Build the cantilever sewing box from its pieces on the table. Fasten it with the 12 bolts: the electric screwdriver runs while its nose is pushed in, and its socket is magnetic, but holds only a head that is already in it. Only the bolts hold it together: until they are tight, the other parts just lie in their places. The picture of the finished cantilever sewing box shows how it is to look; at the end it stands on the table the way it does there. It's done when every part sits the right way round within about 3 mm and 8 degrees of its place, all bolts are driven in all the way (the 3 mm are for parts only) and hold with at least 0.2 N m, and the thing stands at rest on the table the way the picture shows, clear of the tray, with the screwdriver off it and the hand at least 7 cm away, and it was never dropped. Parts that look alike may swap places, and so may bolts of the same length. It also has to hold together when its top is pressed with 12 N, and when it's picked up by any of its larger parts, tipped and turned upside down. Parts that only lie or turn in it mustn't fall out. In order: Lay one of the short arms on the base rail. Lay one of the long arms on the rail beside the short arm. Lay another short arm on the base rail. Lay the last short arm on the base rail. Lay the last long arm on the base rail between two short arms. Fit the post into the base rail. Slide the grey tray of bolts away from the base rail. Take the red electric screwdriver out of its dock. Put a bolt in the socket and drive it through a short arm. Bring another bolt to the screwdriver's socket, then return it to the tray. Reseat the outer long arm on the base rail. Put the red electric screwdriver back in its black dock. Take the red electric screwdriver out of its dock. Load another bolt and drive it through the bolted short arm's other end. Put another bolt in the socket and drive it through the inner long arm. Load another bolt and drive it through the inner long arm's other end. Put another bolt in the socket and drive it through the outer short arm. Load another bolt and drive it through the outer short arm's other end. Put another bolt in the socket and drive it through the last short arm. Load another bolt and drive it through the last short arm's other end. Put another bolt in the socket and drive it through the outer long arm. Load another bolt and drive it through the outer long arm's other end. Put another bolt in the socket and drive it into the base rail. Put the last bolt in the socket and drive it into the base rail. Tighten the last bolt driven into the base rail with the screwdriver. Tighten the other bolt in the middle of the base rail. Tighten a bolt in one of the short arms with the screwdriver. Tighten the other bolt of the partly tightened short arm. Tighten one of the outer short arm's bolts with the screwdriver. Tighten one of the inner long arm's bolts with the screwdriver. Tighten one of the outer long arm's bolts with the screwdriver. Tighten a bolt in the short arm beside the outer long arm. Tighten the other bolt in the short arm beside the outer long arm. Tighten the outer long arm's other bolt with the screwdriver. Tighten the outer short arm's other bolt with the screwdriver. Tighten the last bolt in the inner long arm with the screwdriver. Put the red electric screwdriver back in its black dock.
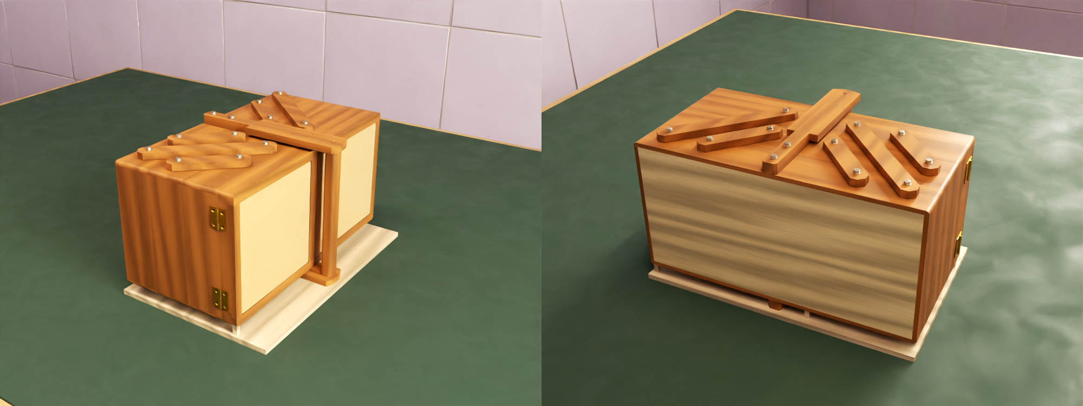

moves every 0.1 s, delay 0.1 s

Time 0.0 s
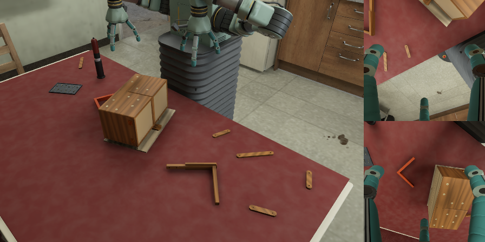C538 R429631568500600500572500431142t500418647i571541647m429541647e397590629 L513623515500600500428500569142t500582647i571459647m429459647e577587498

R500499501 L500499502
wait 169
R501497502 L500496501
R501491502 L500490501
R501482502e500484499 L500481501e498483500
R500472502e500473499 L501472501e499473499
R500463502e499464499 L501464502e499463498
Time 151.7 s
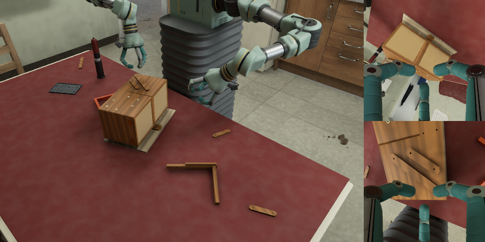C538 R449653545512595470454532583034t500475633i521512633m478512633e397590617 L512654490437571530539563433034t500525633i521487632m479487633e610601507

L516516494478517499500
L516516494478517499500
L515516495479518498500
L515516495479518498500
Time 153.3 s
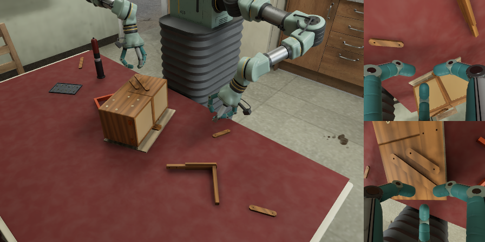C538 R449653545512595470454532583034t500475633i521512633m478512633e397590617 L530675481457590506468490406034t500525633i521487632m479487633e614600511

L516514494483521495500
L516514494484521495500
L516514494484522494500
L515514494484522494500
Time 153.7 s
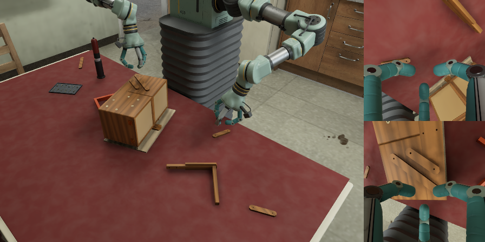C538 R449653545512595470454532583034t500475633i521512633m478512633e397590617 L535679478462592499447477418034t500525633i521487632m479487633e616600512

L515515494484522493500
L514516494485522493500
L514516494486522493500
L514515494486521493500
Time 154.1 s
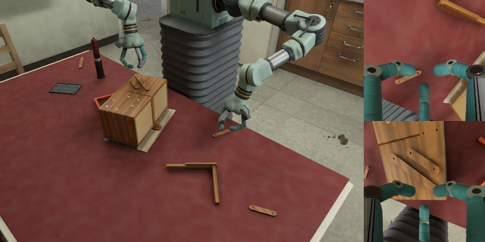C538 R449653545512595470454532583034t500475633i521512633m478512633e397590617 L540685476467594492427469439034t500525633i521487632m479487633e616600512

L512512495488518494500
L510509497491514495500
L506505498494509497500
hold
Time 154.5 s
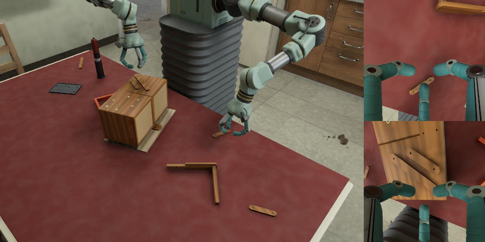C538 R449653545512595470454532583034t500475633i521512633m478512633e397590617 L543689474470595487417468455034t500525633i521487632m479487633e616600512

hold
hold
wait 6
B499499500
B493494500
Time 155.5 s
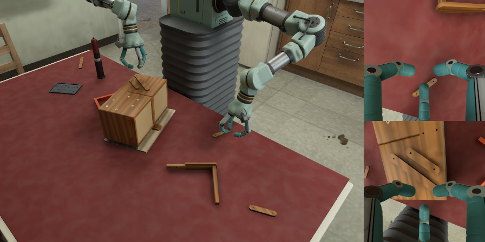C538 R449653545512595470454532583034t500475633i521512633m478512633e397590617 L544689474471595486415467458034t500525633i521487632m479487633e616601512

B482485500
B469474500
B460467500
B457464500
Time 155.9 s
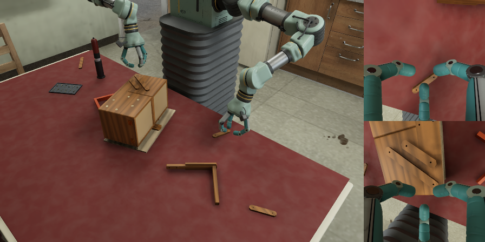C538 R449654552512595471454531583034t500475633i521512633m478512633e398590626 L544690480471595487415468458034t500525633i521487632m479487633e617600521

R500498504 B460466500
B468473500
B481483500
hold
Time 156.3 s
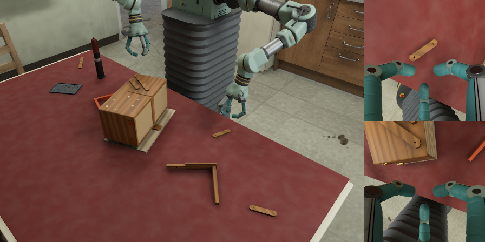C538 R451652576512594469453533582034t500475633i521512633m478512633e399590646 L546688504471594485415467458034t500525633i521487632m479487633e618601541

hold
hold
hold
hold
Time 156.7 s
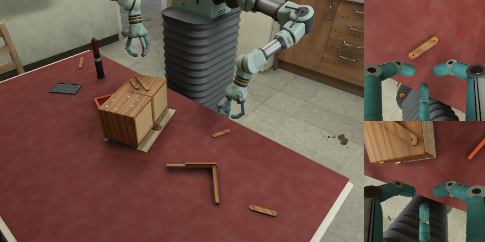C538 R450654575512595471454532583034t500475633i521512633m478512633e399591648 L545690503471595486415468458034t500525633i521487632m479487633e618601543

hold
hold
hold
hold
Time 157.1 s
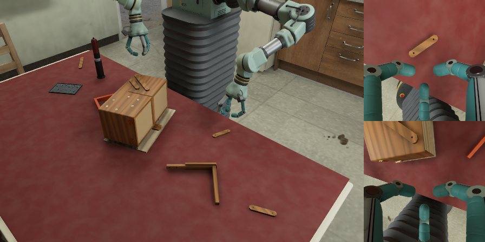C538 R451653577512595470454532582034t500475633i521512633m478512633e399590649 L546689505471595486415467458034t500525633i521487632m479487633e618600543

hold
hold
hold
hold
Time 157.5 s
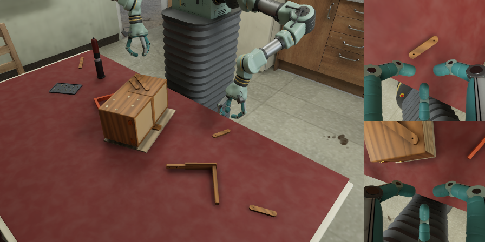C538 R451653576512595470453532583034t500475633i521512633m478512633e399590648 L546689504471595486415468458034t500525633i521487632m479487633e618601543

hold
hold
hold
hold
hold
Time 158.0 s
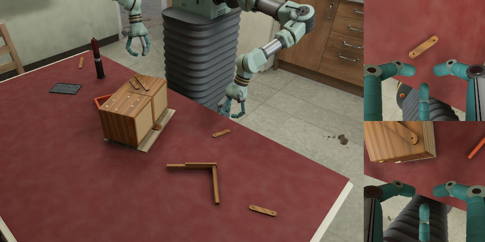C538 R451653576512595470454532583034t500475633i521512633m478512633e399590648 L546689504471595486415467458034t500525633i521487632m479487633e618601543

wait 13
L499503499
L497510495
L495522489
L492535483
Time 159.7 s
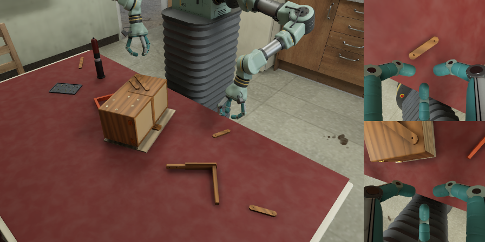C538 R451653576512595470454532583034t500475633i521512633m478512633e399590648 L545691504471595486415467458034t500525633i521487632m479487633e618601543

L492541480
L493540484
L495533489
L497524496
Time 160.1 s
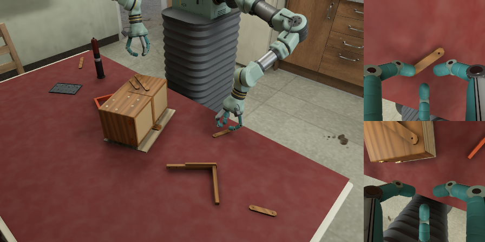C538 R450653576512595470454532583034t500475633i521512633m478512633e399590648 L543703498471595486415468458034t500525633i521487632m479487633e611608539

L498516499499499500500t500498499i498501499m502501499
L499510501t500495498i495503497m505503497
L500506501t500493497i492505496m508505496
Lt500494498i492505496m508505496
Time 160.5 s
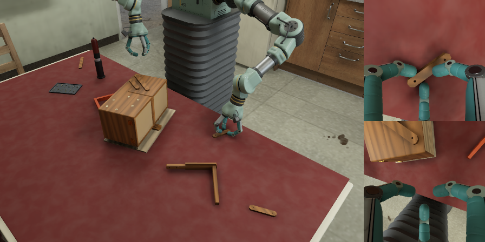C538 R451653576512595470454532583034t500475633i521512633m478512633e399590648 L542708497471595486416467457027t500522631i518489631m481489631e609612538

Lt500503502i503498503m497499503
Lm496497503
L500499501t500503502i502498502m499498502
Lt500497499i498501500m503501500
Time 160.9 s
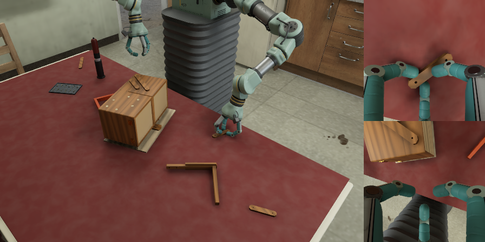C538 R450653576512595470454532583034t500475633i521512633m478512633e399590648 L542709497471594485416467457026t500523632i517490631m482490631e608613538

L500501501t500494497i494503497m506503497
Lt500493497i492505496m508504496
Lt500495498
Lt500497499i492503497m508503497
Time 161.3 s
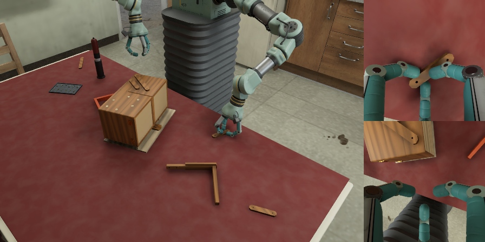C538 R451653576512595470454532583034t500475633i521512633m478512633e399590648 L542709497471595485416467457018t500516630i516493630m484493630e608613538

Lt500500501i494501498m506501498
Lt500499500i492501497m508502497
hold
hold
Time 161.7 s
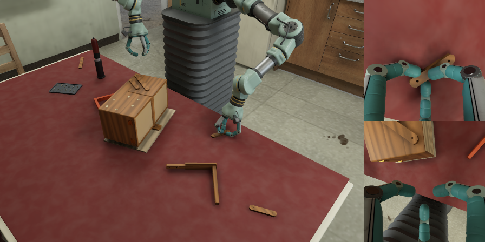C538 R451653576512595470453532583034t500475633i521512633m478512633e399590648 L542709497471595485416467457017t500515630i516494631m484494631e608613538

L499499502i492501496
hold
hold
hold
hold
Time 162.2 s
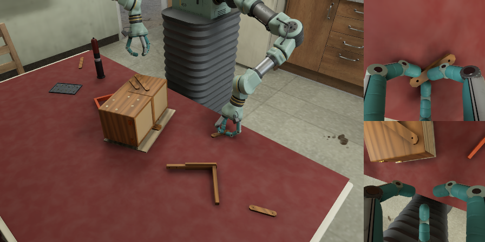C538 R451653576512595470454532583034t500475633i521512633m478512633e399590648 L542709497471595485416467457016t500514629i516495631m484494631e608613538

L500499501
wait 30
R501498501500500499500 L500497501
R502496501501501496500 L500495501
R504494502502502491500 L500488501
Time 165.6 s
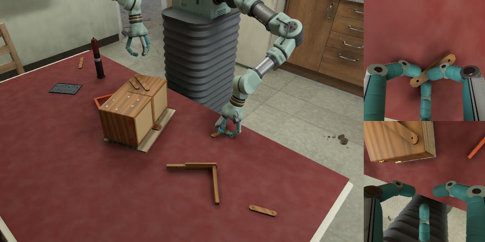C538 R451653576512595470454532583034t500475633i521512633m478512633e399590648 L542709497471595485416467457016t500514629i516495631m484494631e608613538

R507490503504504486500 L499478501
R510487504505505481500 L498469502501499501500
R511485504506506478500 L496463505503496502500
R511484504505506476500 L493461507506492504500
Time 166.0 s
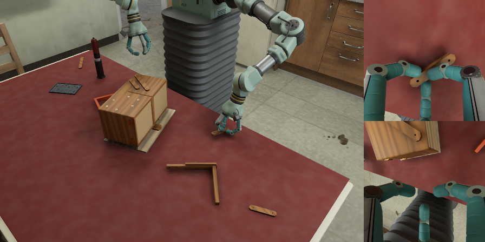C538 R453651576522594473460534585034t500475633i521512633m478512633e398592650 L542705497471594485416467457016t500514629i516495631m484494631e610611539

R511484503505506475500 L489462510510487505500
R511484503505507474500 L485466513513484507500
R511484502505507474500 L482469516515482508500
R510485502505508474500 L481473517516481508500
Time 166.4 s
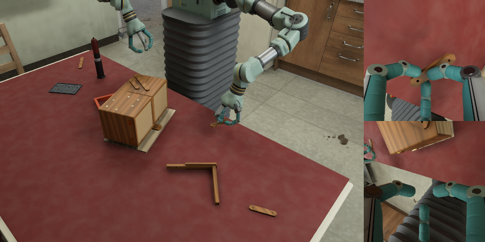C538 R457647577543587475475538589034t500475633i521512633m478512633e397598653 L540694499468594490422468446016t500514629i516495631m484494631e612606539

R509485502505508474500 L480477518516480508500
R498501502499499505500 L503503498497503499500
hold
L513512491490512495500
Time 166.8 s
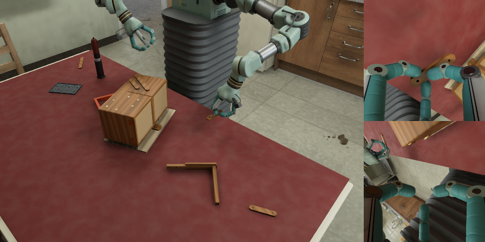C538 R459643577560576475490538592034t500475633i521512633m478512633e396605657 L534687503462593497436471429016t500514629i516495631m484494631e612605539

hold
hold
hold
hold
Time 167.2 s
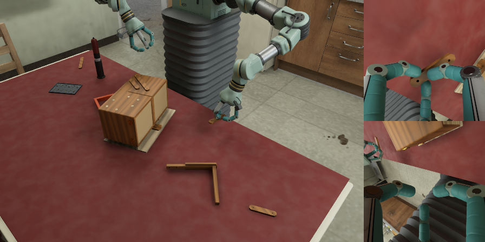C538 R458645577550583475481538590034t500475633i521512633m478512633e397601655 L538691501466594493427468439016t500514629i516495631m484494631e612606540

hold
hold
R501498501500500498500 L499497502501499500500
R503496501501501494500 L496493505503496502500
